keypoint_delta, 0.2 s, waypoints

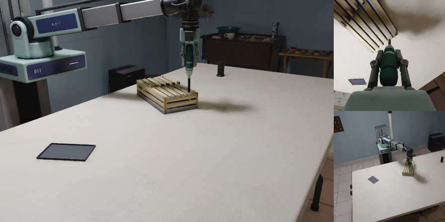R 87 250 1223, 0 100 3, 99 1 -16, 30. Base. Camera 449, 0 35 94, 100 1 0

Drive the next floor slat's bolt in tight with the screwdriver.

R500505499529500497471499506
